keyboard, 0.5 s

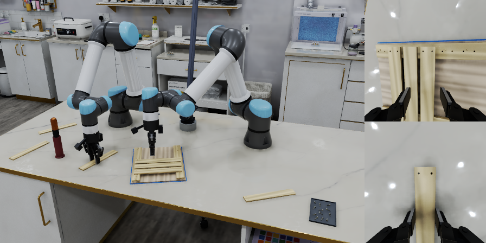R -448 881 1534, 0 100 0, -79 0 61, 36. L -157 825 1513, 1 98 -19, -8 19 98, 56. Camera 905, -1 41 91, 100 2 0

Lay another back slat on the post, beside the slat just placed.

R> d1 r10 x5 L> d12 s8
